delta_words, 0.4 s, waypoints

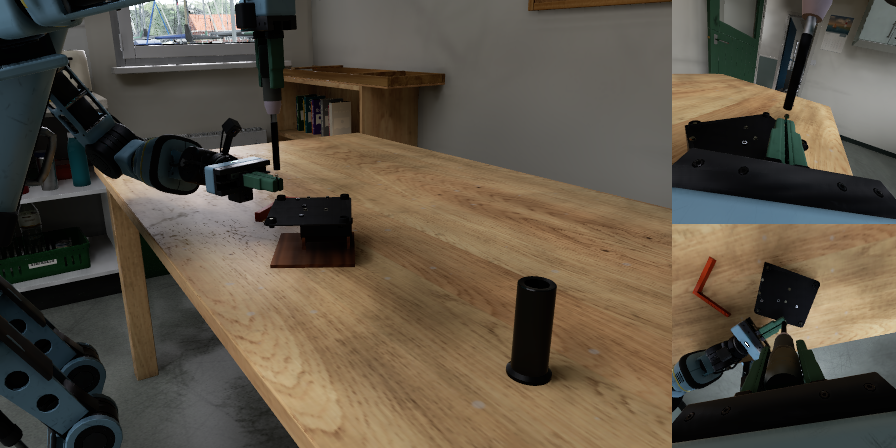R -104 60 921, 1 100 1, 49 0 -87, 35. L -110 231 927, 72 1 -69, -69 0 -72, 2. Base. Camera 356, -1 31 95, 100 2 0

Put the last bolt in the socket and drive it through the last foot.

R up 1 tipaway 0 close 35 L left 1 up 4 near 1 open 4 B500500500
